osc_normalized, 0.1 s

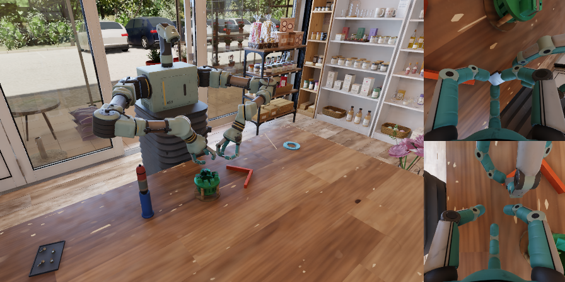R 413 -24 849, 0 55 -83, 84 -45 -30, 39, tips 0 -28 147, 24 14 146, -24 14 147. L 447 39 842, 0 -56 -83, -2 -83 56, 21, tips 0 20 131, 16 -8 131, -16 -8 131. Base. Camera 1253 -606 1460, -72 52 -46, 59 81 -1

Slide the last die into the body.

[0.013, 0.005, 0.003, 0.008, -0.005, 0.007, 0.44, 0.000, 0.000, 0.000, 0.000, 0.000, 0.000, 0.000, 0.000, 0.000, 0.000, 0.000, 0.000, 0.000, 0.000, 0.000, 0.91, 0.000, 0.000, 0.000, 0.000, 0.000, 0.000, 0.000, 0.000, 0.000, 0.000, 0.000, 0.000]
